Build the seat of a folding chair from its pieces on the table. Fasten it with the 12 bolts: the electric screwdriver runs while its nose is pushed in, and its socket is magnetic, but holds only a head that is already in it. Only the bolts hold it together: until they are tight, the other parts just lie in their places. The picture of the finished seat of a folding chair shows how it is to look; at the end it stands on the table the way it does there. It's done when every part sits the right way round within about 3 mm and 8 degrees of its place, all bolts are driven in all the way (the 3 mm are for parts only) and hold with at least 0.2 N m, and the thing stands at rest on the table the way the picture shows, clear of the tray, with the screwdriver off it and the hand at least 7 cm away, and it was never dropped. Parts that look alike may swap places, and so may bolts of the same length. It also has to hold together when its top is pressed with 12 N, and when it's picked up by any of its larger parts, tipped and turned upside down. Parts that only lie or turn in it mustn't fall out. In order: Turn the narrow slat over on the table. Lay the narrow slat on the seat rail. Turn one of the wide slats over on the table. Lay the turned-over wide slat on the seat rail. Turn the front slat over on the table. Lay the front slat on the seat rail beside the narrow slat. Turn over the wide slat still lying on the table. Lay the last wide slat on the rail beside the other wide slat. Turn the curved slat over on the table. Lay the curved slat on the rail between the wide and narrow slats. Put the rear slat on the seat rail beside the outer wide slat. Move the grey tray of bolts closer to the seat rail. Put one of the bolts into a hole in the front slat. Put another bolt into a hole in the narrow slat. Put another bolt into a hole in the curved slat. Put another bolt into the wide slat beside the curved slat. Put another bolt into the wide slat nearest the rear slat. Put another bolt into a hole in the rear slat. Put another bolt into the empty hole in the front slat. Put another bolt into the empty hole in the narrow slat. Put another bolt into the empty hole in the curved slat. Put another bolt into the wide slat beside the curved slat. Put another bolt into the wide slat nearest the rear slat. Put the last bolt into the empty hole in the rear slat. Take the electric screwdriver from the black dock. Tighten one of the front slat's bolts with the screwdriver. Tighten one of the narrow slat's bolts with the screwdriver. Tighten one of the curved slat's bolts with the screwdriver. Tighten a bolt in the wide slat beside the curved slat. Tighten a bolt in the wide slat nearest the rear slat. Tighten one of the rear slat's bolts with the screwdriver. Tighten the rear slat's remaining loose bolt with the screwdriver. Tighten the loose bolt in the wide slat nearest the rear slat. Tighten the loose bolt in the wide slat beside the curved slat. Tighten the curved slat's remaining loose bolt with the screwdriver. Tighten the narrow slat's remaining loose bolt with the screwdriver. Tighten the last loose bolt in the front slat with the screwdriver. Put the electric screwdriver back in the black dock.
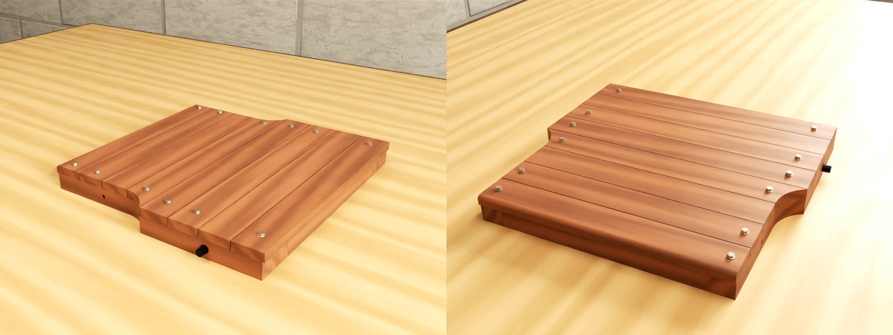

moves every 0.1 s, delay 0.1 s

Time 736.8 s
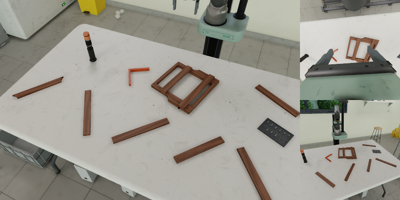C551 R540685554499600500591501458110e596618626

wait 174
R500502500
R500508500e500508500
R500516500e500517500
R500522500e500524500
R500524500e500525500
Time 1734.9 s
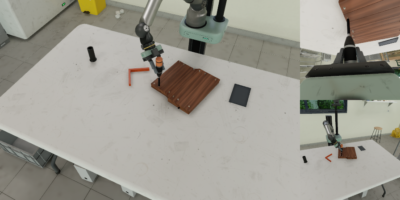C551 R505733488538574445582500557036e518669601

hold
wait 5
R500503500
R500505500
R500506500
R500506500
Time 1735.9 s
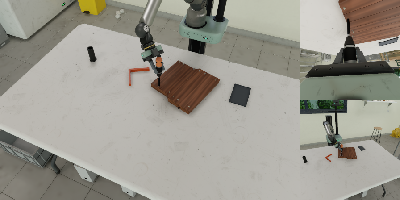C551 R505733488538574445582500557036e518669601

R500506501
hold
hold
R500506501
R500507501
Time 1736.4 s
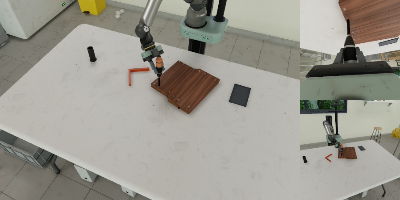C551 R505734488538574444582501557036e518669602

hold
R501507501
hold
hold
R500507500
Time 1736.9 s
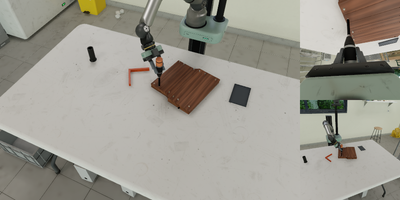C551 R506734488538574444582501557036e518668602

hold
hold
hold
hold
hold
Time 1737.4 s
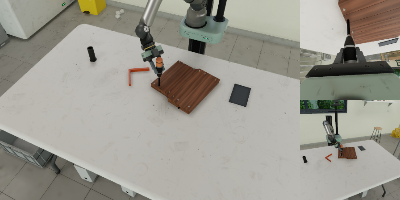C551 R505734488538574444582501557036e518668602

hold
hold
hold
R500506500
R500507500
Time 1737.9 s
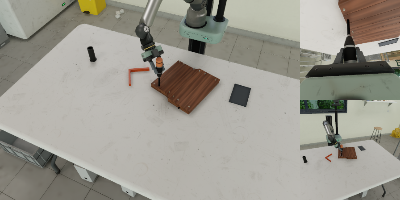C551 R505734488538574444582501557036e518669602

hold
hold
hold
hold
R500507500
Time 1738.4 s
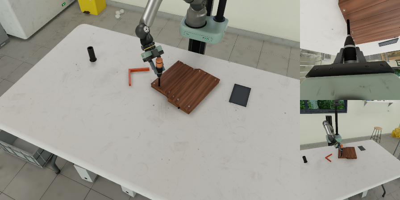C551 R505734488538574444582501557036e517669602

hold
hold
hold
hold
R500507500
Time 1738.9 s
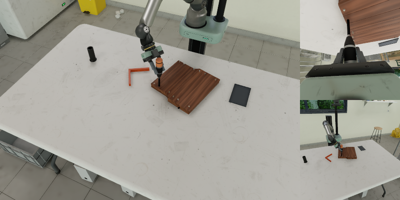C551 R505735488538574444582501557036e517669602

hold
hold
hold
R500507501
hold
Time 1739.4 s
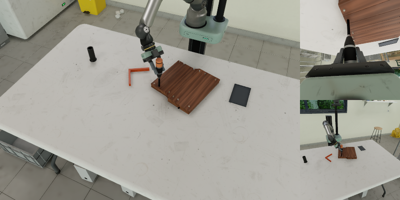C551 R505735488538574444582501557036e517669602

hold
R500507500
hold
hold
hold
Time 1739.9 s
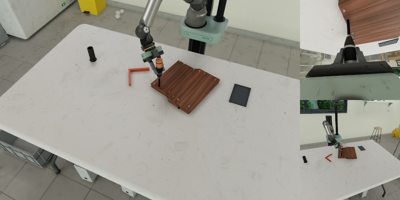C551 R505735488538574444582501557036e517669602

R500507500
hold
R500508500
hold
R500507500
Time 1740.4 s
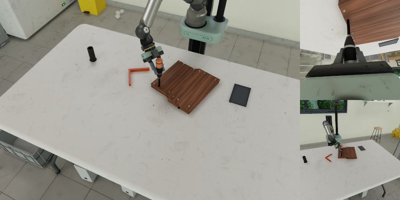C551 R505735488538574444582501557036e517669602

hold
hold
hold
R500507501
hold
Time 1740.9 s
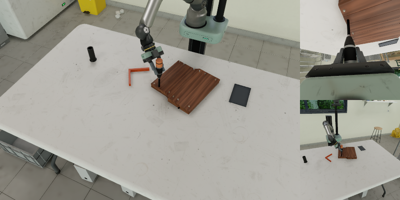C551 R506735488538574445582501558036e517669601

hold
R500507500
hold
hold
hold
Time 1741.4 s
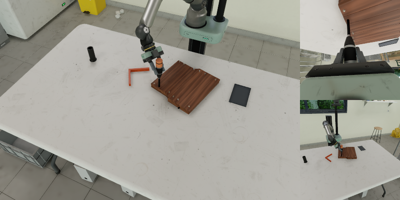C551 R505735488538574444582501557036e517669602

Re492506502
hold
hold
hold
hold
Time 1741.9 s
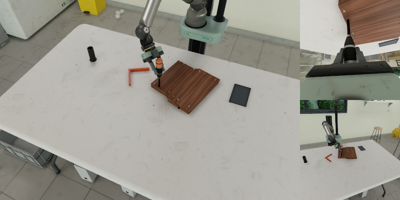C551 R505735488538574444582501557036e515670603

hold
hold
hold
hold
hold
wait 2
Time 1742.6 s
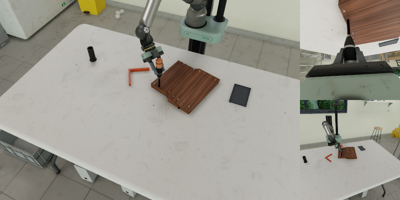C551 R505735488538574444582501557036e515670603

hold
hold
hold
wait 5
R500502500
R500490500
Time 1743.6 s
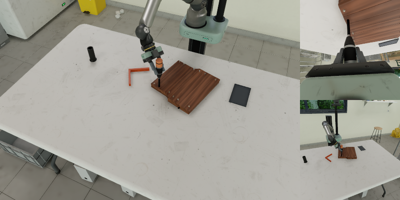C551 R505735488538574444582501557036e515670603

R500482500
R500483500
R503489499
R507494494
R513496488
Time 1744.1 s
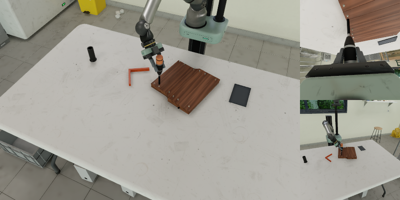C551 R506729488538575445582500557036e517668603

R519497482
R523497479
R522496480
R518499485500500500500
R511503491
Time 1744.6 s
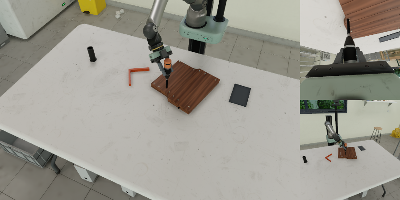C551 R516728479538575445582500557036e522670596

R505506496
hold
R500500500
hold
hold
hold
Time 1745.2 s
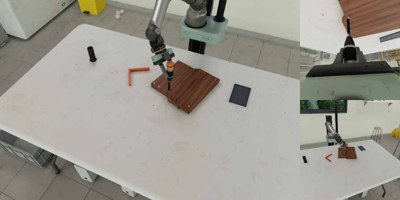C551 R519730476538575445582500557036e523671594

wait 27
R501500500
R502501500
R502503501
R501503501
R500503501
hold
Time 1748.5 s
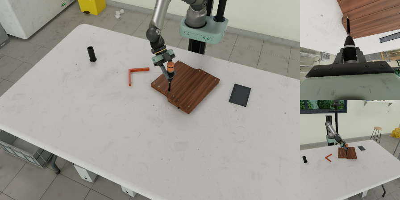C551 R520731476538575445582500557036e523671594

R500501500
R500501499
R500502499
R500502500
R500503500
